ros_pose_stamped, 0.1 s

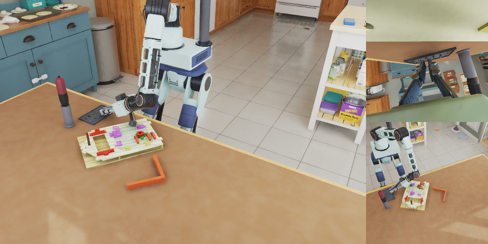R 484 -49 32, -2 -88 -47, 100 -2 -1, 10. Base. Camera 1338 923 773, -71 -46 -54, -54 84 0
pose: {position: {x: 0.4836, y: -0.0487, z: 0.0318}, orientation: {x: 0.608, y: 0.603, z: -0.372, w: 0.358}}
gripper: {position: 0.0103}
base: {forward: 0.0000, left: 0.0000, turn_left: 0.000}

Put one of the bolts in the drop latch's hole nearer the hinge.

pose: {position: {x: 0.4839, y: -0.0509, z: 0.0278}, orientation: {x: 0.605, y: 0.606, z: -0.370, w: 0.360}}
base: {forward: 0.0000, left: 0.0001, turn_left: 0.000}
